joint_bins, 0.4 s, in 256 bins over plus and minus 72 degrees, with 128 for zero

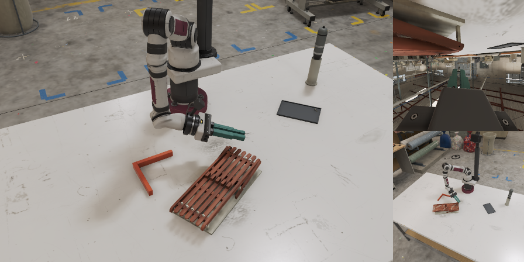R joints 38 55 127 54 90 -20, 333 32 97, 46 85 -25, -85 50 14, 6. Camera 1057 -483 827, -69 35 -63, 45 89 0

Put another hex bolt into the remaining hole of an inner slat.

135 136 133 145 133 103 0
